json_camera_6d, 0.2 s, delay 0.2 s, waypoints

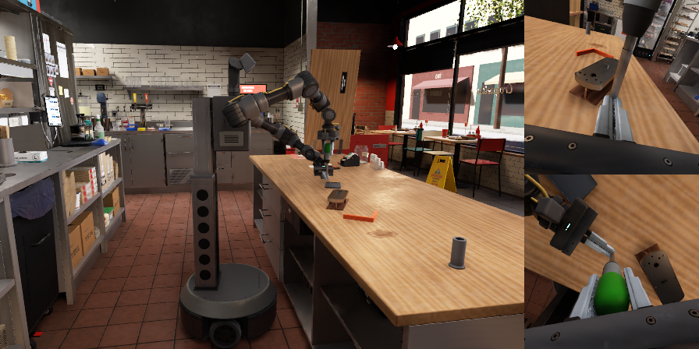R 365 -122 2007, 2 98 22, 79 12 -60, 35. L 364 18 2045, 2 42 -91, -100 1 -1, 1. Base. Camera 1272, 0 -98 -19
{"right": {"position": [0.365, -0.122, 2.007], "rotation": [0.615, -0.186, 0.766, 0.788, 0.119, -0.604], "gripper": 0.035}, "left": {"position": [0.364, 0.018, 2.045], "rotation": [0.000, -0.910, -0.415, -1.000, 0.007, -0.014], "gripper": 0.001}, "base": [0.000, 0.000, 0.000]}

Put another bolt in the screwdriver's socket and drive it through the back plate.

{"right": {"position": [0.365, -0.122, 2.007], "rotation": [0.636, -0.183, 0.750, 0.771, 0.123, -0.624], "gripper": 0.000}, "left": {"position": [0.364, 0.019, 2.046], "rotation": [0.003, -0.908, -0.419, -1.000, 0.003, -0.013], "gripper": 0.000}, "base": [0.000, 0.000, 0.001]}
